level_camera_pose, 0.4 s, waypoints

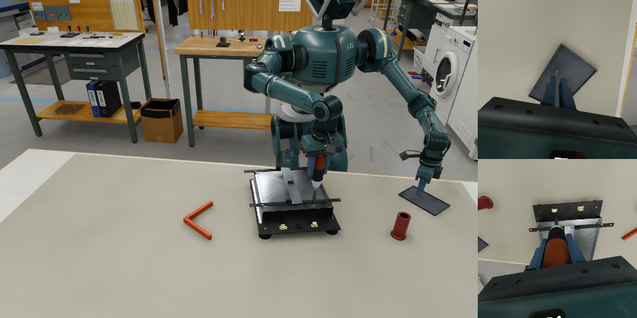R 228 583 860, -1 100 7, -97 1 -24, 34. L 652 778 1005, 0 100 0, 59 0 81, 9. Base. Camera 822, -1 53 85, 100 2 0
R557646465499600507403501476034 L663695501500600500559500581009 B500500500

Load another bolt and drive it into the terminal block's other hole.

R549659461499600506403500476000 L662697501500600500559500581009
